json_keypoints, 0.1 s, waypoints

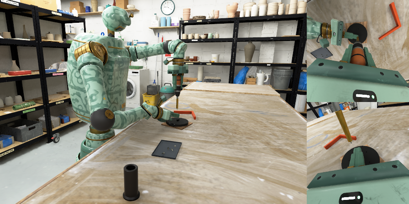R 471 -1 56, 71 65 -26, 68 -74 0, 0. L 469 14 217, 0 0 -100, 71 71 0, 32. Base. Camera 535 -1092 385, -18 96 -23, 98 18 0
{"right": {"points": [385.3, -79.7, 87.7, 463.8, 6.0, 56.0, 477.4, -8.8, 56.1]}, "left": {"points": [468.5, 14.4, 337.2, 486.8, 32.2, 217.2, 450.4, -4.3, 217.3]}, "base": [0.0, 0.0, 0.000]}

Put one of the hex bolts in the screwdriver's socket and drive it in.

{"right": {"points": [387.3, -79.0, 84.5, 464.2, 7.3, 50.1, 480.0, -9.9, 50.2]}, "left": {"points": [460.1, 19.3, 337.2, 475.0, 33.5, 217.1, 445.5, 3.8, 217.2]}, "base": [0.0, 0.3, 0.001]}
